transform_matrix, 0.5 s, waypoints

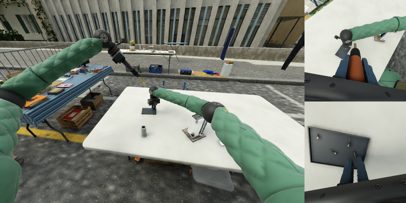R 944 114 39, 0 0 -100, 50 -86 0, 10. L 808 255 480, 27 -55 -79, -90 -43 -1, 30. Base. Camera 154 18 676, 82 11 -56, 14 -99 0
right matrix: 0.864 0.504 0.001 0.944 0.504 -0.864 -0.004 0.114 -0.001 0.004 -1.000 0.039; gripper: 0.010
left matrix: 0.338 -0.901 0.272 0.808 -0.713 -0.434 -0.551 0.255 0.615 -0.008 -0.789 0.480; gripper: 0.030
base: 0.000 0.000 0.000

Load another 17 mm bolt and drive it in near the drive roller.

right matrix: 0.859 0.511 0.009 0.943 0.511 -0.859 -0.003 0.113 0.006 0.007 -1.000 0.018
left matrix: 0.337 -0.901 0.273 0.808 -0.711 -0.433 -0.554 0.256 0.618 -0.008 -0.786 0.480; gripper: 0.000
